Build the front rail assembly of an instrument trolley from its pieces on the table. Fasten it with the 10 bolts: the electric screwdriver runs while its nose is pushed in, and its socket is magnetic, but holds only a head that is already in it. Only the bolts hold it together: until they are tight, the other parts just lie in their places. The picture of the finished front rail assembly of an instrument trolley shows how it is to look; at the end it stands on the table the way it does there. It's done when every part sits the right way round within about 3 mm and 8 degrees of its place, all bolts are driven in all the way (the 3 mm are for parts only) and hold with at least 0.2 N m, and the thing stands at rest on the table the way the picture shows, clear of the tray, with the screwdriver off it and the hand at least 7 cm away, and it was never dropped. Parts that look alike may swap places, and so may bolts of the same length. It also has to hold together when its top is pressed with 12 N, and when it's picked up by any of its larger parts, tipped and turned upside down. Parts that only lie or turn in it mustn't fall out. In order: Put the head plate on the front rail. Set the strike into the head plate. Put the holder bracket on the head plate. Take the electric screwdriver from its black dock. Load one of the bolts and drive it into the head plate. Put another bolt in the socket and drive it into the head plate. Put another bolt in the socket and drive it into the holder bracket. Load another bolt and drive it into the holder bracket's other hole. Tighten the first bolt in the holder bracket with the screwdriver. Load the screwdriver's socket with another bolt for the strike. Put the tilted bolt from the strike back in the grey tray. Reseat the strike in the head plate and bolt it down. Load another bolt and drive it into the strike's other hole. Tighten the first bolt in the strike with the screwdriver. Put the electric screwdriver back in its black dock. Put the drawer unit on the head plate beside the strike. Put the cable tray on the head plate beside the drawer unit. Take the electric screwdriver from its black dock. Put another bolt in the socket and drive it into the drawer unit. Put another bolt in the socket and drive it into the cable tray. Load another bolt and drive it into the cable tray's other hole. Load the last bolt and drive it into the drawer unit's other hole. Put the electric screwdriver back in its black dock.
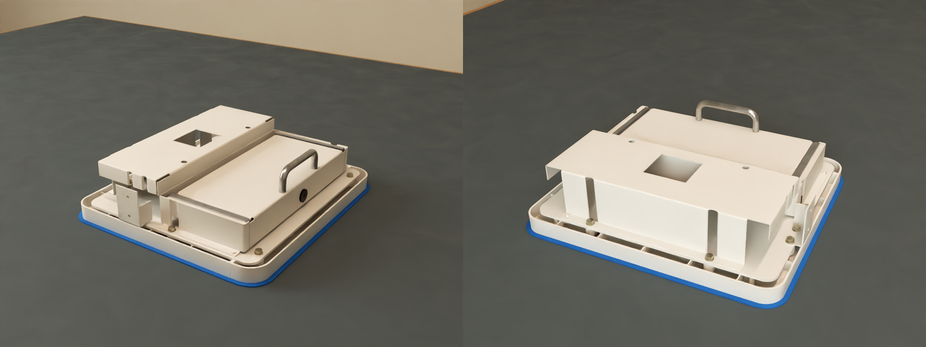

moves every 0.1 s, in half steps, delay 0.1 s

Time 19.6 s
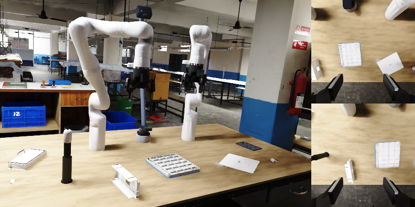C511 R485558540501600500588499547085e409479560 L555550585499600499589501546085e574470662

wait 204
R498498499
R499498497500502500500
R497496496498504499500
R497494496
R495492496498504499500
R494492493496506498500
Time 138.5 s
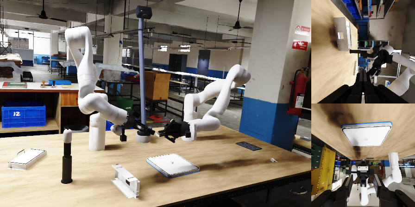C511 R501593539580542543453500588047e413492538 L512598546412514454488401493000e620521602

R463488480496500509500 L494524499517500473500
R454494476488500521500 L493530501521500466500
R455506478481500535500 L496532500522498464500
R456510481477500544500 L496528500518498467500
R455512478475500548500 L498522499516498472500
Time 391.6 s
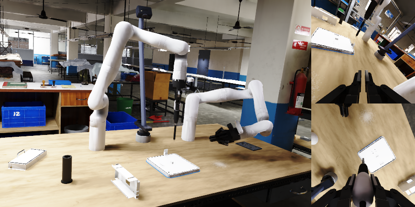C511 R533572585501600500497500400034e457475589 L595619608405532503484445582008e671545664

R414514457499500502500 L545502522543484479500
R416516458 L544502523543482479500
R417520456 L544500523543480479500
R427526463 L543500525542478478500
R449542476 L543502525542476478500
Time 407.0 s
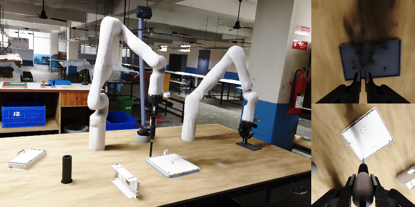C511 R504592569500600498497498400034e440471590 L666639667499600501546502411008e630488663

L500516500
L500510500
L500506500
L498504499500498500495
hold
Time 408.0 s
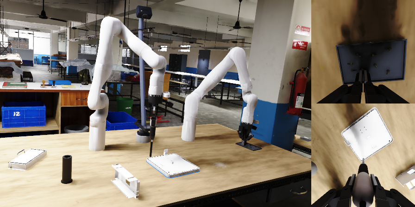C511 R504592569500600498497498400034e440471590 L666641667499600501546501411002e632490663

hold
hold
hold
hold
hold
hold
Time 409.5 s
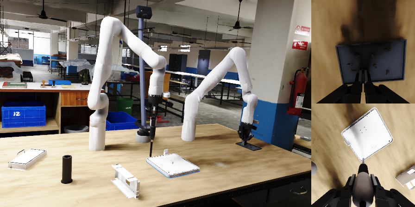C511 R504592569500600498497498400034e440471590 L666642666499600501546501411003e632490663

hold
hold
hold
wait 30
R499504502
R498508504498500499500
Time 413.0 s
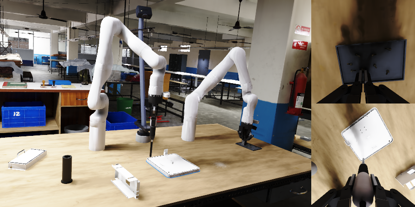C511 R504592569500600498497498400034e440471590 L666642666499600501546501411003e632490663

R498512504
R499510502
R500512500
R500512500
R500512500
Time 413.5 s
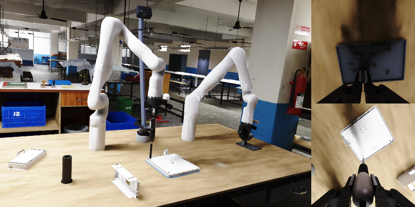C511 R504595569500600497497497400034e441471590 L666642666499600501546501411003e632490663

R500512500
hold
hold
hold
hold
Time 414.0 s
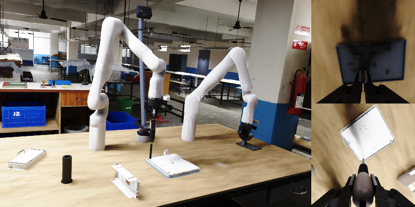C511 R504596569499600498497498400034e442471589 L666642666499600501546501411003e632490663

hold
R499510502
hold
hold
hold
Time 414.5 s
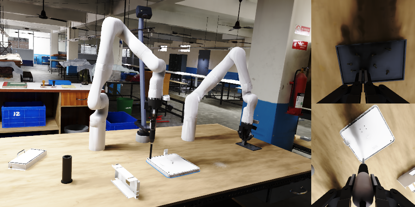C511 R504597569500600497497497400034e442471589 L666642666499600501546501411003e632490663

hold
hold
hold
R498510499
L497488501
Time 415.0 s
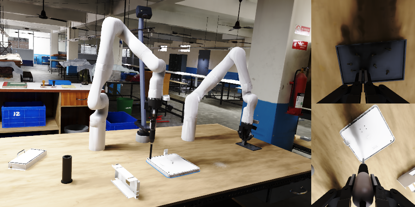C511 R504597569500600497497497400034e442471589 L666642666499600501546501411003e632490663

L497464501
R499508502 L501432498500502500500
L499410497499504502500
L492412485499514506500
R500510500 L478432467499530515500
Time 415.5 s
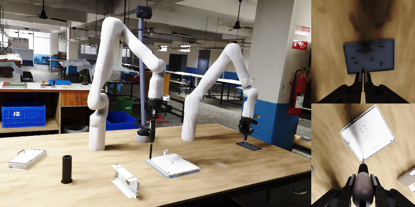C511 R504597569500600497497497400034e442471589 L665629666499600501545501411003e622483663

L465460452499544520500
L461482451499550521500
L460496450496550522500
L460502450493550523500
R497510501 L459502452491548523500
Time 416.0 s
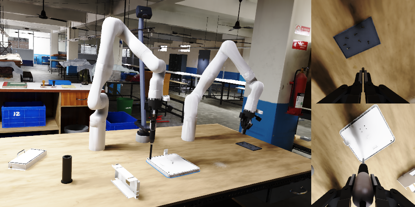C511 R504597569499600498497497400034e443471589 L657618656484599502509504400003e617481662

L458502453490548522500
L457502455487548523500
L457502455484546524500
L458502458483544523500
L457500460481544522500
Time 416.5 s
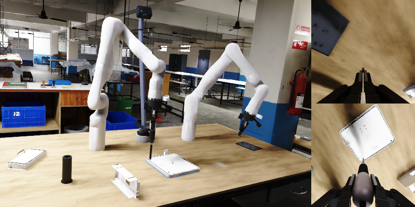C511 R504597569500600497497497400034e443471589 L646619644466594504465491407003e624485660

L456500461481544522500
R500510500 L457502460478544523500
L456502461476544522500
L458502462474542521500
L457500464474540523500
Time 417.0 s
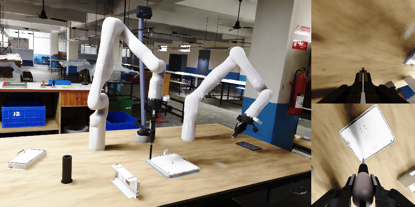C511 R504597569500600498497498400034e443471589 L634619633449586505435465433003e632491658

L456502466473538525500
L456500466469538523500
L454500467467536522500
L456500468467536522500
L455502470467534522500
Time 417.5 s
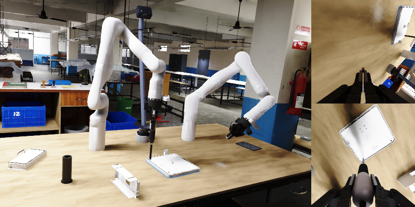C511 R504597569500600498497498400034e443471589 L623619624434575504427438473003e642499658

L454502471466532521500
L453502473463532522500
L453500473463532522500
L455500474463528522500
L455500474460526523500
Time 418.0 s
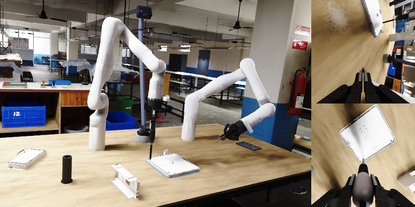C511 R504597569500600498497498400034e443471589 L610619616422562505440422518003e652510658

L452500475460526523500
L451500477458524522500
L450500479457522521500
L450500480456520523500
L450498480456520523500
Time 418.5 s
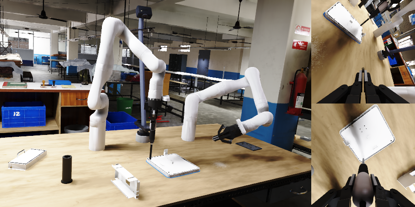C511 R504597569500600498497498400034e443471589 L597620610411546504465427559003e662525658

L451498481456518523500
L450500483456514523500
L450502485454512522500
L450502485454512522500
L450500485454510522500
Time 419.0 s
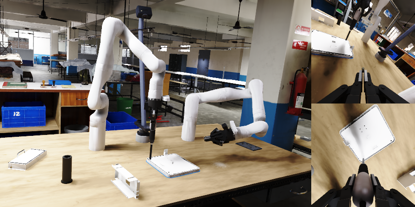C511 R504597569500600498497498400034e443471589 L584620605404527503490455588003e670545659

L449498487452508521500
L452500490455506521500
L455500492459504520500
L468500493471502515500
L486500498486500507500
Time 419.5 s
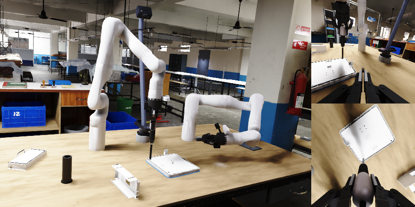C511 R504597569500600498497498400034e443471589 L570619601400508503502495600003e674569659

hold
hold
hold
hold
hold
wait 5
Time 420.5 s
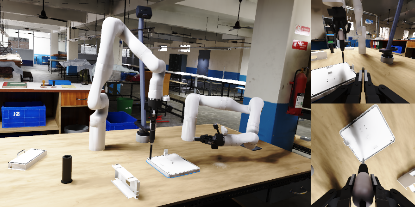C511 R504597569500600498497498400034e443471589 L568619601400506502502501600003e674573660

hold
hold
hold
hold
hold
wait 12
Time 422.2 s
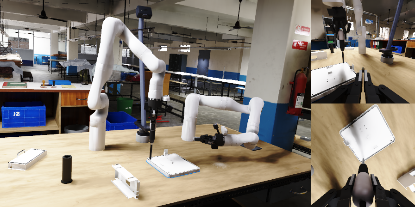C511 R504597569500600498497498400034e443471589 L568619601400506502502501600003e674573660

hold
hold
hold
hold
hold
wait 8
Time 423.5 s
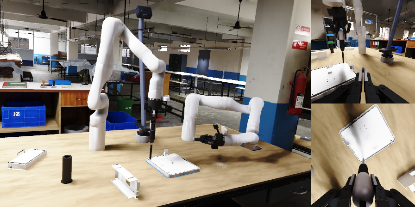C511 R504597569500600498497498400034e443471589 L568619601400506502502501600003e674573660

hold
hold
hold
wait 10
R499506502
R499492502
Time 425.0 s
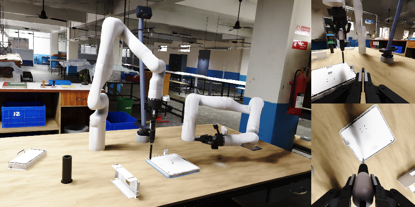C511 R504597569500600498497498400034e443471589 L568619601400506502502501600003e674573660

R499476502
R497468501
R503460495
R519476474
R534490452
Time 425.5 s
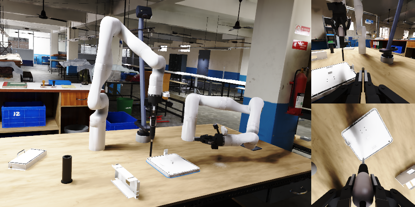C511 R504591569500600498497498400034e439470591 L568619601400506502502501600003e674573660

R541500437
R546500431
R547500429
R549498430501500498500
R549498430
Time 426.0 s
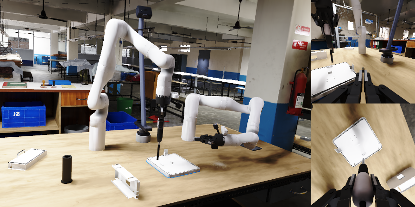C511 R515590553500600498497498400034e450474581 L568619601400506502503501600003e674573660

R546500431
R542500440
R535498450500500500500
R518498471
hold
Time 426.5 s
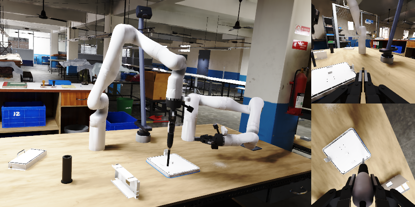C511 R526590536500600499497499400034e461481570 L568619601400506502503501600003e674573660

R502498501
hold
Re492502489
hold
hold
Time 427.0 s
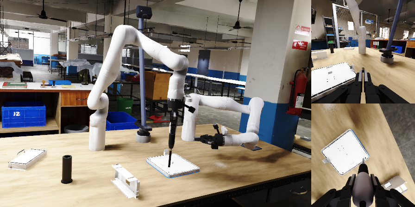C511 R527590535500600499497499400034e461482568 L568619601400506502502501600003e674573660

hold
hold
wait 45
R499502493
R499506484503500499500
R498510481
